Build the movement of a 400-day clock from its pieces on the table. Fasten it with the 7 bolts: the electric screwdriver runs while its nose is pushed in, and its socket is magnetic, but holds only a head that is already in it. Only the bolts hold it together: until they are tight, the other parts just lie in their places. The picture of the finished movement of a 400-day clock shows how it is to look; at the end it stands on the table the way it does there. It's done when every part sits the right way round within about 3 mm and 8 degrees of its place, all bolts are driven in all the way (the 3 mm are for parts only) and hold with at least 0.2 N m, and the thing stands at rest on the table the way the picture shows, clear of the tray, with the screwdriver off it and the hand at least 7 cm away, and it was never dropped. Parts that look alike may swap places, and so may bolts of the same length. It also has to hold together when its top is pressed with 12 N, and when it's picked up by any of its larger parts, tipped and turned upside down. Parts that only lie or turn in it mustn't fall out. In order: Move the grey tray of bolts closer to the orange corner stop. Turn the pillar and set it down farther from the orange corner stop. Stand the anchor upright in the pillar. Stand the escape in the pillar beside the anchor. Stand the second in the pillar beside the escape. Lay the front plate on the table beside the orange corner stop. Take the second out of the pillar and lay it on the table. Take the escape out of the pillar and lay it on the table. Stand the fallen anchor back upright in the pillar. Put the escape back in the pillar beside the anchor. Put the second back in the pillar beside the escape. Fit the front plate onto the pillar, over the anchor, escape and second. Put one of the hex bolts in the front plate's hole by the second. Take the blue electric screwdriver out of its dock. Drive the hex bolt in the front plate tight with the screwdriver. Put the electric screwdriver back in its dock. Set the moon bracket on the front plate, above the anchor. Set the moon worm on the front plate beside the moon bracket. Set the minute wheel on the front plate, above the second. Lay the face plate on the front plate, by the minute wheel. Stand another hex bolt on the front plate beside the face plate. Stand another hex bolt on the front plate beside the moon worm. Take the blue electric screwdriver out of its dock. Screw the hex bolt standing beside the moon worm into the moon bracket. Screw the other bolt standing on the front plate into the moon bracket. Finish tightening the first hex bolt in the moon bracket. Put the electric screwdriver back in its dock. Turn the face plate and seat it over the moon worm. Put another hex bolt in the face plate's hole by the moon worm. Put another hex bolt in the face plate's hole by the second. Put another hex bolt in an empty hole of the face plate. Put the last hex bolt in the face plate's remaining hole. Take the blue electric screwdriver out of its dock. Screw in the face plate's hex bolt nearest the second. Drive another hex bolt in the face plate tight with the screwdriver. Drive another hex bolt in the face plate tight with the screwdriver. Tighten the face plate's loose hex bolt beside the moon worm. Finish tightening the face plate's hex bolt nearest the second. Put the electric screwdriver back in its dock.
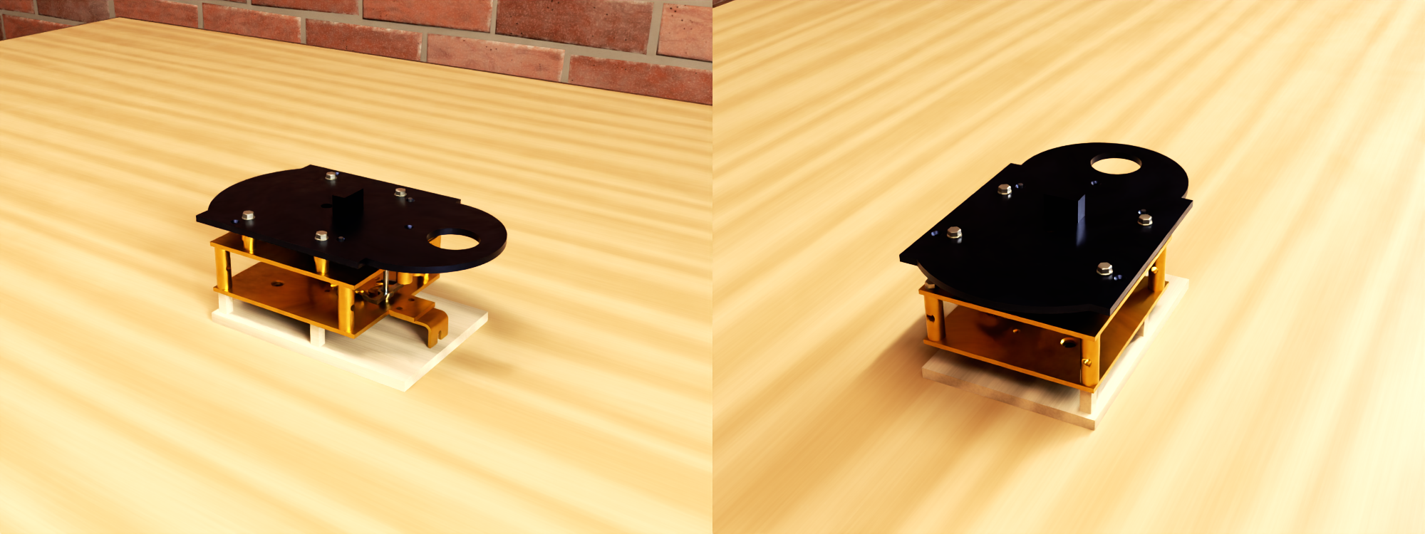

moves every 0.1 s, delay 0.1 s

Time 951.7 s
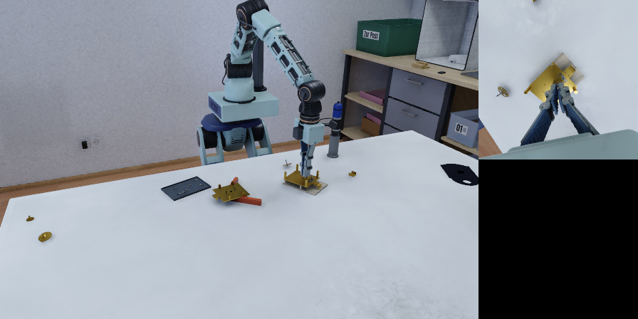C525 R561648544501600499537499407003e515525596

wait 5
R500501500
R500499500
R500498500
hold
hold
hold
